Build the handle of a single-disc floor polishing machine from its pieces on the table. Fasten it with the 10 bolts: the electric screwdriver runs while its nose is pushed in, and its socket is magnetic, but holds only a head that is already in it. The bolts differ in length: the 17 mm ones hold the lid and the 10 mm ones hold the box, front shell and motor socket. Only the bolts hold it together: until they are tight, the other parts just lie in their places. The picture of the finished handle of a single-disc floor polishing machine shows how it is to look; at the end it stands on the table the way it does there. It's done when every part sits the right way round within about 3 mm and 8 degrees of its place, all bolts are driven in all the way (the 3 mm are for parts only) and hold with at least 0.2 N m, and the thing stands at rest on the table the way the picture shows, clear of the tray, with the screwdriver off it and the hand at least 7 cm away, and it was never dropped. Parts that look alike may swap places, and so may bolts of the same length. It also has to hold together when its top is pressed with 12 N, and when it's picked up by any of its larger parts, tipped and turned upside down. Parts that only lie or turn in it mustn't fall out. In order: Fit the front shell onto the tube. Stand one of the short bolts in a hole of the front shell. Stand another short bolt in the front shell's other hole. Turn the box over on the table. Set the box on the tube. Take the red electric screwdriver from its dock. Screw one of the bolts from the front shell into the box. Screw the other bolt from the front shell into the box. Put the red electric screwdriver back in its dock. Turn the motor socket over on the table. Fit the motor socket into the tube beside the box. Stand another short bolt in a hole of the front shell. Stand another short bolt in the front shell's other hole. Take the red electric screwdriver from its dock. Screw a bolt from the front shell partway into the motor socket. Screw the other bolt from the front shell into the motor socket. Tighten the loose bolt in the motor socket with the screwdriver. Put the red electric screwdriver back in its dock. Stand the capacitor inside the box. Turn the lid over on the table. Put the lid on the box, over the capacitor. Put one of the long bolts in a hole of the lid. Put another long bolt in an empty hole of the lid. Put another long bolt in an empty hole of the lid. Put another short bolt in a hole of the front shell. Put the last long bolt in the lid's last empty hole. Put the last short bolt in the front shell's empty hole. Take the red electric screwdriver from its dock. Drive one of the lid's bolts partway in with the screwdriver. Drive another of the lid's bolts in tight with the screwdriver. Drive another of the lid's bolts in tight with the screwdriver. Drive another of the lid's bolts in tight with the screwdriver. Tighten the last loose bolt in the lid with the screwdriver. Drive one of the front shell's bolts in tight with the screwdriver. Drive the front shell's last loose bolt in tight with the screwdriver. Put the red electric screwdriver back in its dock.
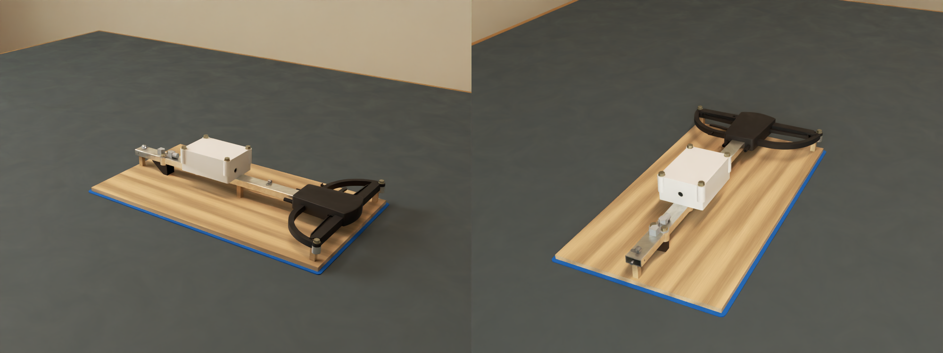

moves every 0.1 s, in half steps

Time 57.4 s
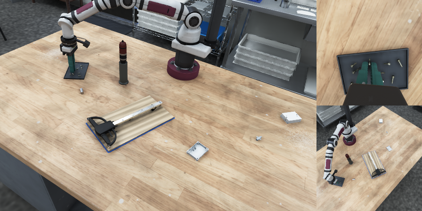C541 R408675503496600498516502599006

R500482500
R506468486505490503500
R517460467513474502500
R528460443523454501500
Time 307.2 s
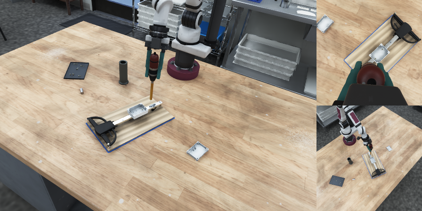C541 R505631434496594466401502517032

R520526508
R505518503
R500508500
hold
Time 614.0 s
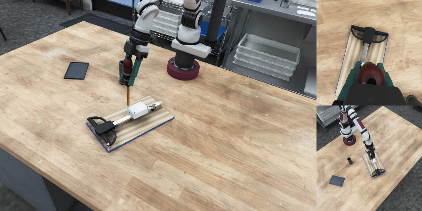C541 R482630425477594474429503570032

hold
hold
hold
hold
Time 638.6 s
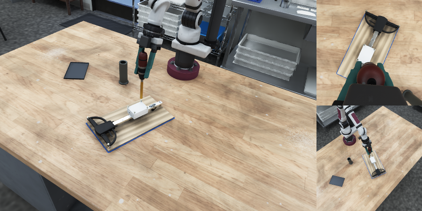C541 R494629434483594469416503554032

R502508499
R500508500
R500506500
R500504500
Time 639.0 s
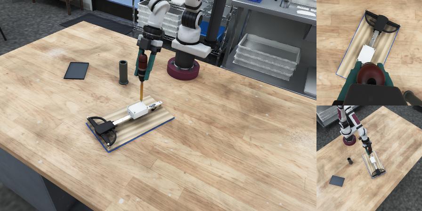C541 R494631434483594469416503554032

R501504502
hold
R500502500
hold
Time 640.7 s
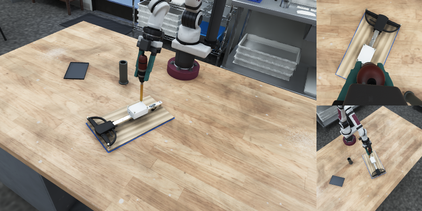C541 R494632434483594469416503554032

R502508499
R502510499
hold
R501506502
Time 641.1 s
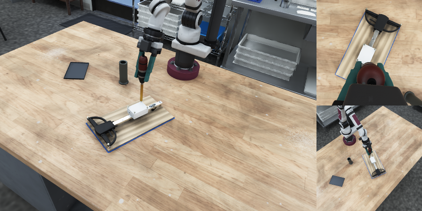C541 R494632434483594469416502554032

hold
hold
hold
R500506500
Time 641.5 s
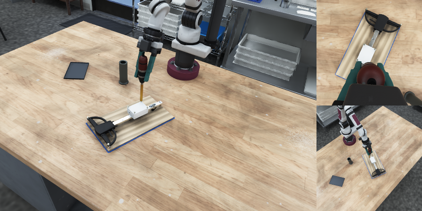C541 R494632434483594469416502554032

hold
hold
hold
hold
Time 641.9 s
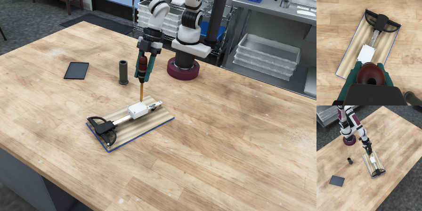C541 R494633434483594469416503554032

hold
hold
R500506500
hold
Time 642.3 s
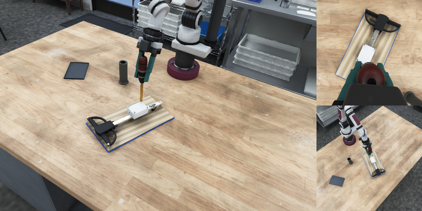C541 R494633434483594469416503554032

R500506500
hold
hold
hold
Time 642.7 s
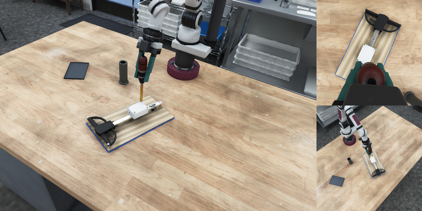C541 R494633434483594469416503554032

hold
R501506502
hold
R500506500
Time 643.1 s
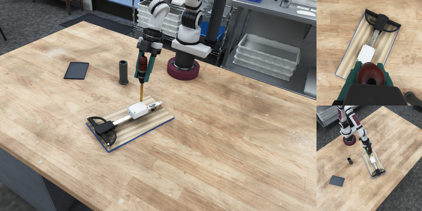C541 R494633434483594469416503554032

R500506500
hold
R501506502
hold
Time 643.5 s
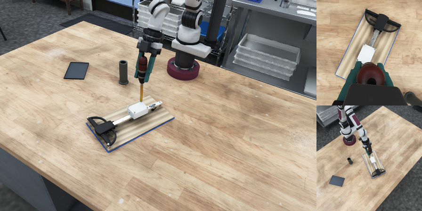C541 R494633434483594469416503554032

R500508500
hold
hold
hold
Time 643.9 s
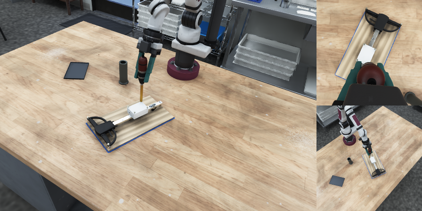C541 R494633434483594469416503554032

hold
hold
hold
hold
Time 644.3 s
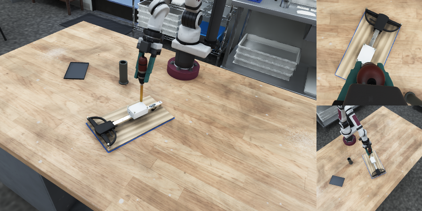C541 R494633434483594469416503554032

hold
hold
hold
R501506502
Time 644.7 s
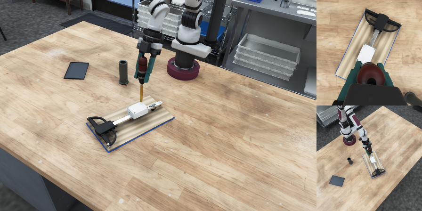C541 R494633434483594469416503554032

hold
hold
hold
R500506500
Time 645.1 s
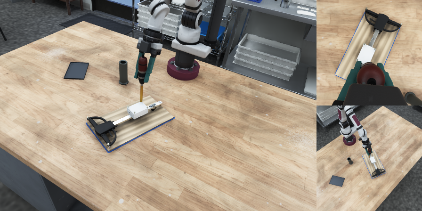C541 R494634434483594469416503554032

R500508500
hold
hold
hold
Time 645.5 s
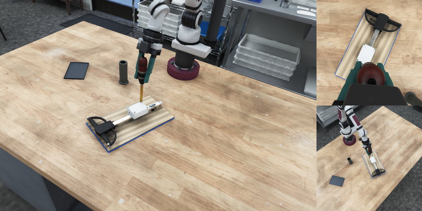C541 R494634434483594469416503554032

hold
hold
hold
hold
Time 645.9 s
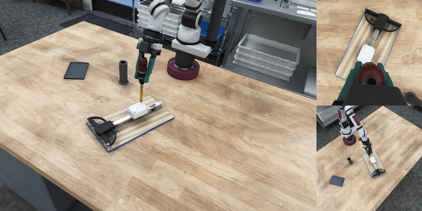C541 R494634434483594469416503554032

hold
R501506502
hold
hold
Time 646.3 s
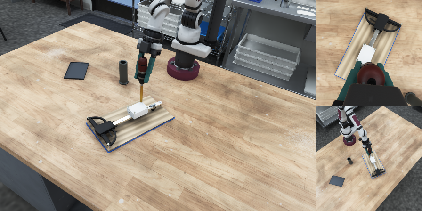C541 R494634434483594469416503554032

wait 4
R500506500502498499500
R500502500502496499500
R500500500501494497500
R500500500502492499500
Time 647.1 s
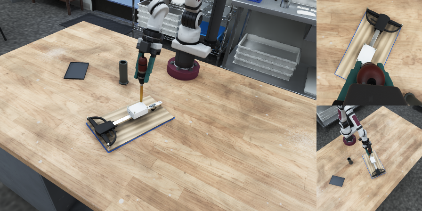C541 R494633434485594469414503552032

R502500499502494499500
R500498500
hold
R501496502
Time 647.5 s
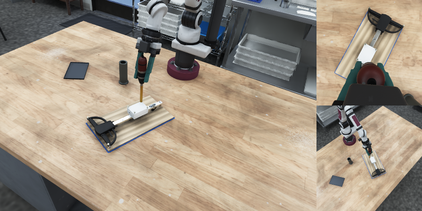C541 R494633434486594469413503549032

R501494502
R501492502
R501492502
R502492499
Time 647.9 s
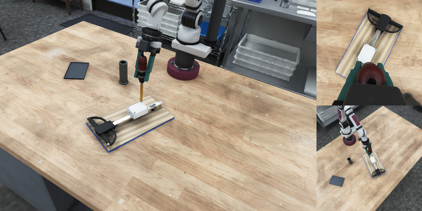C541 R494632434486594469413503549032

hold
R500494500
hold
R499496498
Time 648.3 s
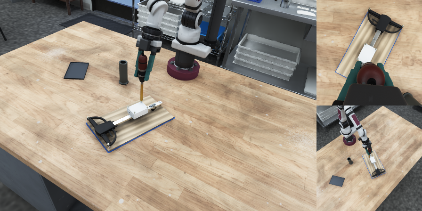C541 R494631434486594469413503549032

hold
R500498500
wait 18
R500496500
R500494500
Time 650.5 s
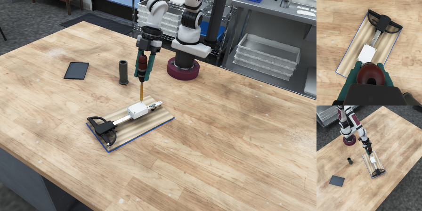C541 R494631434486594469413503549032

R498492501
R498488501
R499482498
R494480481
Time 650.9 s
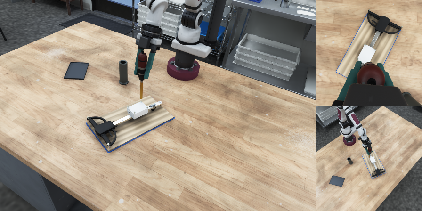C541 R494629434486594469413503549032

R487480458
R483480440
R481480433
R482488437
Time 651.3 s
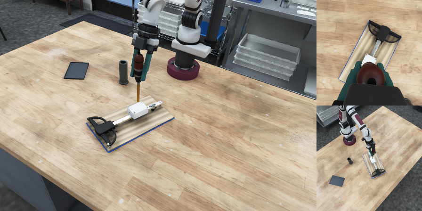C541 R490625423486594470413503550032

R485500448
R490508468
R494514487
R497512497
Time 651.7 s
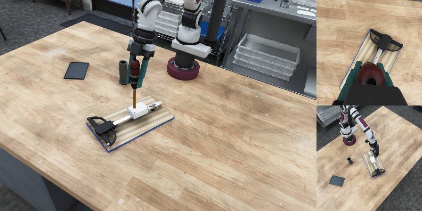C541 R488626415486594470413503549032

R500504500
hold
hold
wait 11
R501502502
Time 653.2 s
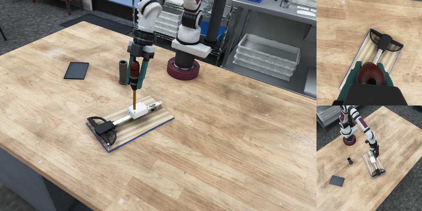C541 R488627415486594469413503549032

R501504502
R501508504
R501510504
R501510502
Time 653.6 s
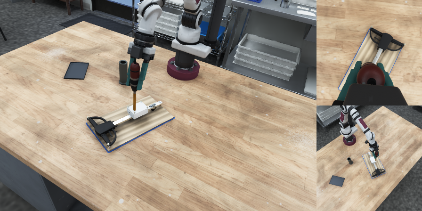C541 R488629416486594469413503549032

R500508500
R500506500
R501506502
R500504500
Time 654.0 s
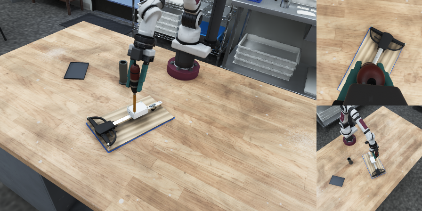C541 R488631416486594469413503549032

R500504500
R500502500
R500502500
hold
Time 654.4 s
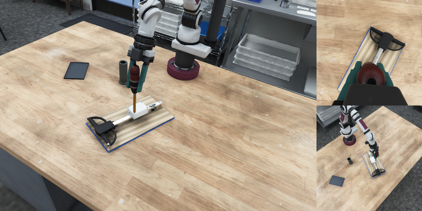C541 R488631416486594469413503549032

R500504500
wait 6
R500502500
hold
hold
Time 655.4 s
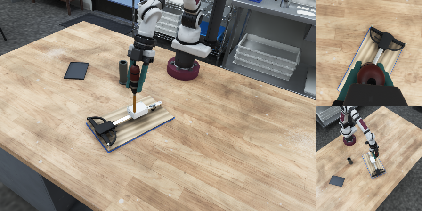C541 R488631416486594469413503549032

R502502499
hold
R501502502
hold
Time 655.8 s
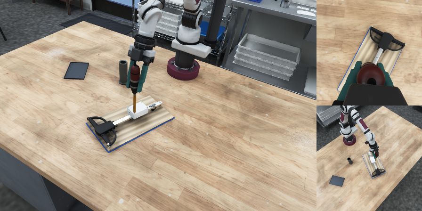C541 R488631416485594469413503549032

R499500503
hold
R498502501
R497502499
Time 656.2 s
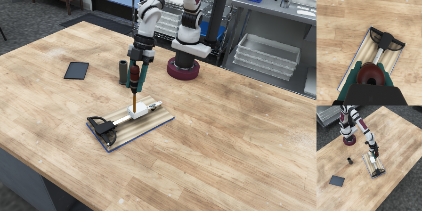C541 R488631416486594469413503549032

hold
R497502499
hold
R499500496
